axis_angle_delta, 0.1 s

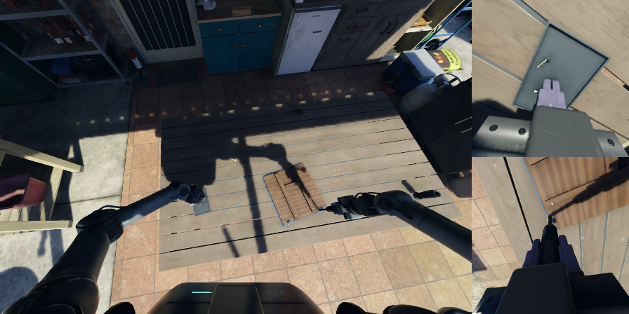R 261 -497 185, 0 0 -100, 99 15 0, 29. L 319 216 15, 0 0 -100, -55 84 0, 2. Base. Head 0 69. Camera 216 0 1003, 36 0 -93, 0 -100 0

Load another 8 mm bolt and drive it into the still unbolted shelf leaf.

right position: -0.1 0.0 -0.5; rotation: 0.85 0.49 -0.17 0.2; gripper: 0.0
left position: 0.0 0.0 -0.1; gripper: 0.0
base: 0.0 0.0 0.0
